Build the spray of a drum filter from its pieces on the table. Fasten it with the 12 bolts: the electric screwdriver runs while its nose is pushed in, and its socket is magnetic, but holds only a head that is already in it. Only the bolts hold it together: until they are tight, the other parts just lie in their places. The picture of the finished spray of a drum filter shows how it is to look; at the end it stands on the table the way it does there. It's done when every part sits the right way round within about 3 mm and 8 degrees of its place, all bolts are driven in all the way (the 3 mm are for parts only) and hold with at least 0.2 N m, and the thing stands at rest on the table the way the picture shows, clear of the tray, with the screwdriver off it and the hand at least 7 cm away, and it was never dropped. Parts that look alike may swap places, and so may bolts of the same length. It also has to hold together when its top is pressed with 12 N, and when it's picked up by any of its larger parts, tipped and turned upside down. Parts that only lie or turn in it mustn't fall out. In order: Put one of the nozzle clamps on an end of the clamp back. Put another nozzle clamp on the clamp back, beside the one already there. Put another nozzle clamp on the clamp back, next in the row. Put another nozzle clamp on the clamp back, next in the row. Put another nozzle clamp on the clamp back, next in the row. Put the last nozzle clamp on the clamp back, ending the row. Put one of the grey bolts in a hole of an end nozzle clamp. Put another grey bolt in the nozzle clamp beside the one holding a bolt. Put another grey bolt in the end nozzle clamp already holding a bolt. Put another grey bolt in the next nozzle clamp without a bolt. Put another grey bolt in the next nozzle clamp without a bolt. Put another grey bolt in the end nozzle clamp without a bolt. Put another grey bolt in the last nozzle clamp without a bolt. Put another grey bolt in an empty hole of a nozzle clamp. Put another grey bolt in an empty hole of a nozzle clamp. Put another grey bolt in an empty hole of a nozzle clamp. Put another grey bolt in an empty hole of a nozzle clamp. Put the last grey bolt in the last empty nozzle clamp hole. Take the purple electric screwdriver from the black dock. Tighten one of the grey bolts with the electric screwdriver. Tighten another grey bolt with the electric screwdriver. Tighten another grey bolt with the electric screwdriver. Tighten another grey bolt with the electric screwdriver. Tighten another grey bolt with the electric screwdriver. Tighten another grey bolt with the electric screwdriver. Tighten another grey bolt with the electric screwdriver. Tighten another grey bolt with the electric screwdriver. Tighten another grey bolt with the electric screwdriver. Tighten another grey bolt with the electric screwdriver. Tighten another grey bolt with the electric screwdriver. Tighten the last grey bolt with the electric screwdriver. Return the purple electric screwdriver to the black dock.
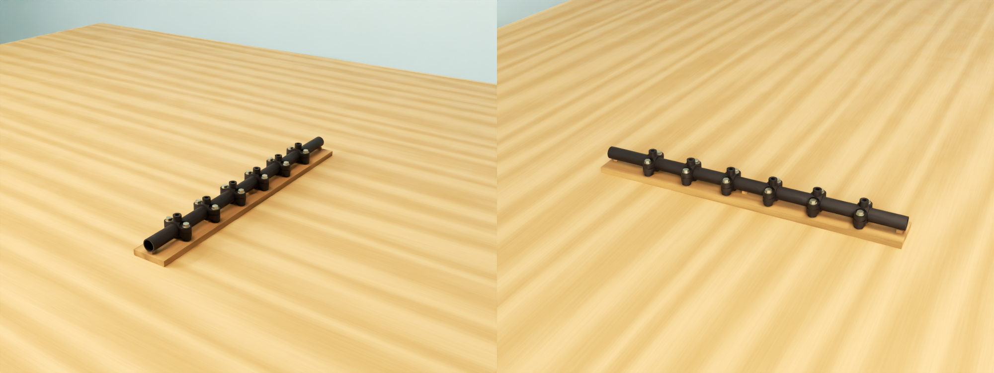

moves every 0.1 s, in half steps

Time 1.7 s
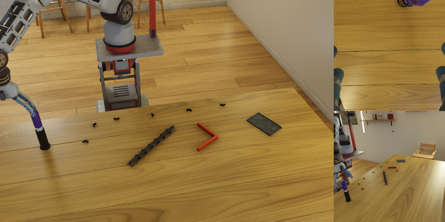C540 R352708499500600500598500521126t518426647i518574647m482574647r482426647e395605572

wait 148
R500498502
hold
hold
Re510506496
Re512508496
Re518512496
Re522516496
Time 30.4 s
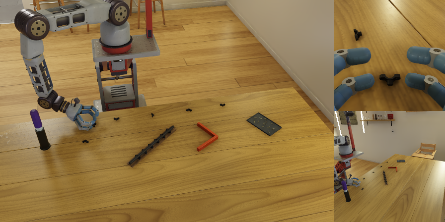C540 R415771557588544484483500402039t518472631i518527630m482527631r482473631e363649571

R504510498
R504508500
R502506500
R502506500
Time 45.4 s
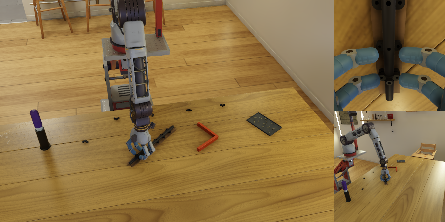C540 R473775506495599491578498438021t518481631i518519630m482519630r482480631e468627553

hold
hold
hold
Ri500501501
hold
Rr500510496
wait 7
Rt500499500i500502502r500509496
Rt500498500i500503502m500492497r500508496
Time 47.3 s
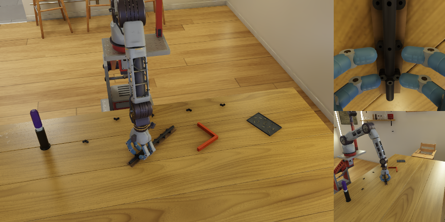C540 R473775506495599491578498438028t518479631i518523632m482520630r482481630e468627553

Ri500500499m500496497r500504497
Ri500498499r500503498
hold
Rt500498500i500501500m500500498r500500499
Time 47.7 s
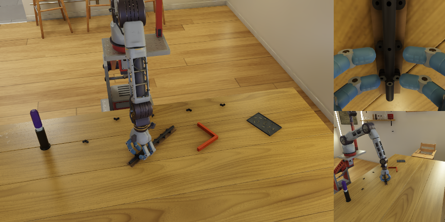C540 R473775506495599491578498438029t518478631i518523631m482520629r482480629e468627553

Rr500499499
Rm500502499r500498500
Rm500503501r500497501
Rm500504502r500496502
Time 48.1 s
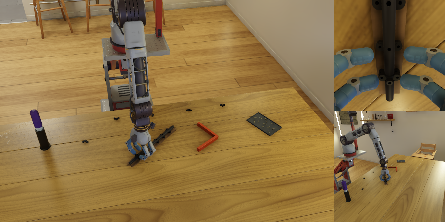C540 R473775506495599491578498438032t518476631i518524631m482522629r482478629e468627553

hold
Rt500497500i500503500m500505502r500495501
Rm500504501
hold
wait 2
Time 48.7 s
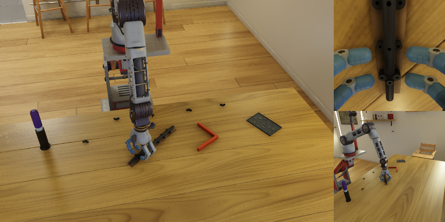C540 R473775506495599491578498438038t518473631i518527631m482527631r482473630e468627553

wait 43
R500484500
R502464502498500500500
R502446500496500500500
R500442500496500500500
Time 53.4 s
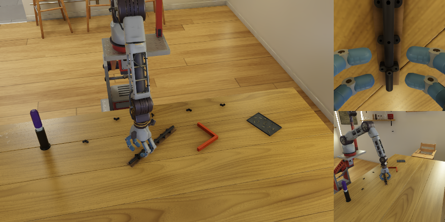C540 R473769507495599489578498438038t518473631i518527631m482527631r482473630e468622555

R498440498496500498500
R498442500496500498500
R500458498
R500480500498500500500
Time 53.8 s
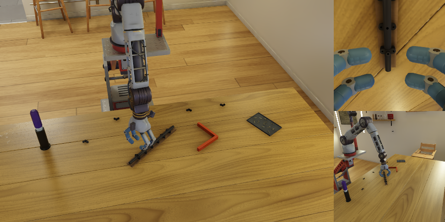C540 R473758506496599487578495438038t518473631i518527631m482527631r482473630e466613559

hold
hold
hold
hold
B500495500
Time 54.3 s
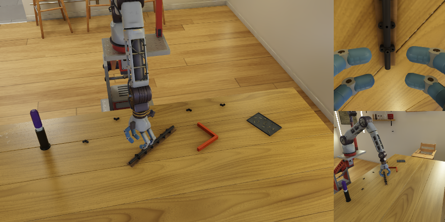C540 R473757506496599486578495438038t518473631i518527631m482527631r482473630e466612560

B500482500
B500468500
B500463500
B500471500
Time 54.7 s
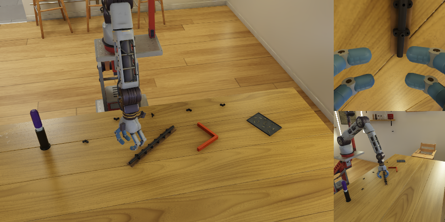C540 R461757504496599486578495438038t518473631i518527631m482527631r482473630e456612558

hold
hold
hold
hold
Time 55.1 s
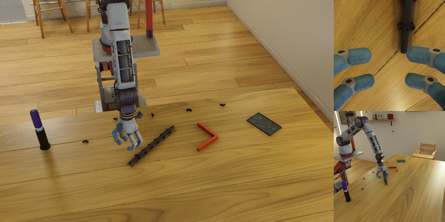C540 R460757503496599486578495438038t518473631i518527631m482527631r482473630e453612557

hold
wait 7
R500498500
R500492500
R500486502502498500500
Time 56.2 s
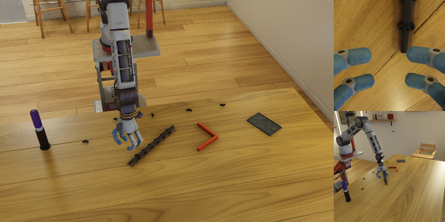C540 R460757503496599486578495438038t518473631i518527631m482527631r482473630e453612557

R498480510504496502500
R492480524512492504500
R486486546522486508500
R477500566532478510500
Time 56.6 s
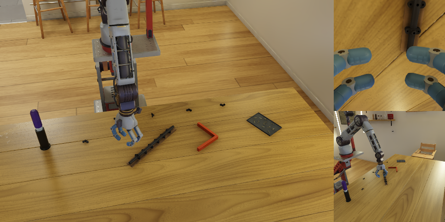C540 R458753508493600494582502442038t518473631i518527631m482527631r482473630e453609559

R471516586542470510500
R465524596550466509500
R463524602556464507500
R465520602560466503500
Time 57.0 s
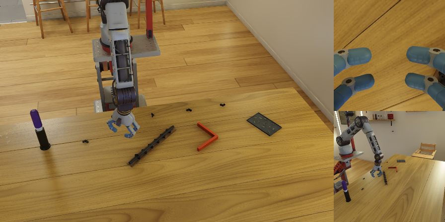C540 R451757528486596523592522466038t518473631i518527631m482527631r482473630e452613557

R469520600562468497500
R471518598562470493500
R471516596564474487500
R471516594564478483500
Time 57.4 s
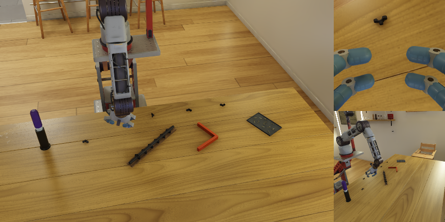C540 R445760549481580557597525497038t518473631i518527631m482527631r482473630e451623551

R471520592564484479500
R475522586558488479500
R479524570550492479500
R485524552538496482500
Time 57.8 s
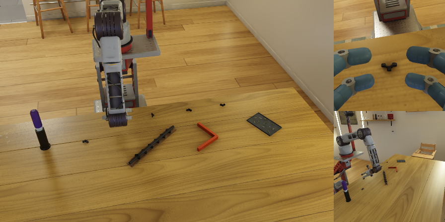C540 R440763566485554583599508513038t518473631i518527631m482527631r482473630e446640545

R490526532526498488500
R494522520514500494500
R498516508506500498500
R500510502
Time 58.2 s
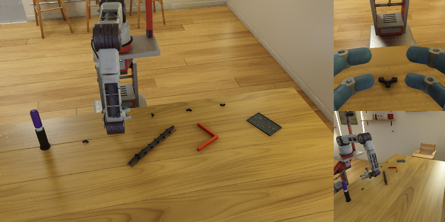C540 R439767572487544589599500514038t518473631i518527631m482527631r482473630e444649543

hold
hold
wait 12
R500502500
R500506500
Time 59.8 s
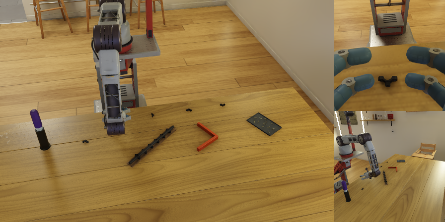C540 R439768571487544589599500514038t518473631i518527631m482527631r482473630e445650543

R498510502500502500500
R496512502
R496514502
R496512502500502498500
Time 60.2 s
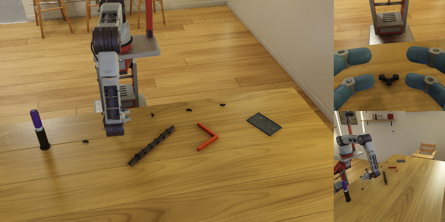C540 R438770572488544589599500514038t518473631i518527631m482527631r482473630e444652542

R496510504
R498510504
R500510504
R500508504
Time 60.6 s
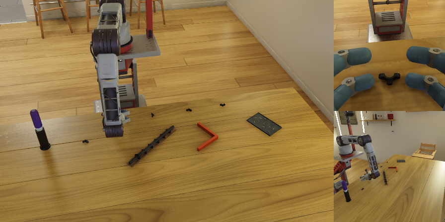C540 R438772572489544589599500513038t518473631i518527631m482527631r482473630e443654542

R498504502
R498504502
R498504502
R500504502
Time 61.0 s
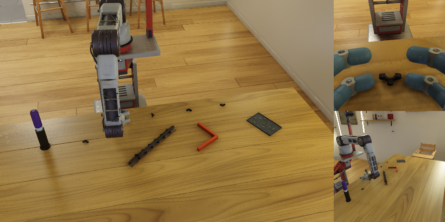C540 R438773573489544589599500513038t518473631i518527631m482527631r482473630e443654542

R500500500
hold
hold
hold
hold
Rr500500501
hold
hold
Rr500499501
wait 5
Rr500499500
hold
hold
hold
hold
Rt500503500i500497500m500497500r500502500
R500500502500500502500t500505500i500495500m500495500r500505500
Ri500495500m500495500
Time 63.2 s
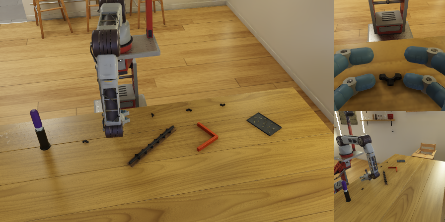C540 R438773573488544589599500513031t518476631i518524631m482524631r482475630e443654542

Rt500503500i500495500m500495500r500505500
Rt500502500i500496500m500496500r500505500
Rt500502500
Rt500503500
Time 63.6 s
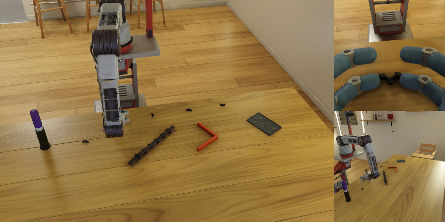C540 R438773573488544589599501513024t518479631i518520631m482520631r482480630e443654542

Rt500500499i500496498m500496499r500503499
Rt500503498i500491496m500491497r500508497
Rt500505497i500489495m500489495r500511495
Rt500501501i500503501m500499500r500501500
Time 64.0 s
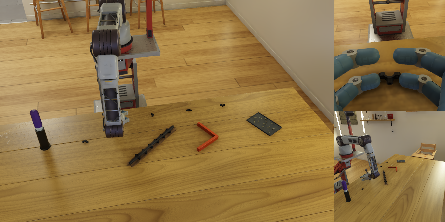C540 R438773573488544589599500513011t518483628i518511627m482520631r482480631e443654542

hold
hold
hold
Rm500499499
